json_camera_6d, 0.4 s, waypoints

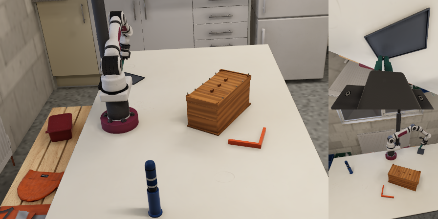R -251 -198 2312, -20 91 37, 43 42 -80, 6. Camera 975, -8 -87 -49
{"arm": {"position": [-0.251, -0.198, 2.312], "rotation": [0.881, -0.001, 0.472, 0.429, 0.421, -0.800], "gripper": 0.006}}

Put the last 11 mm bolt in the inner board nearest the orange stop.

{"arm": {"position": [-0.251, -0.192, 2.315], "rotation": [0.952, 0.158, 0.262, 0.160, 0.473, -0.866], "gripper": 0.000}}
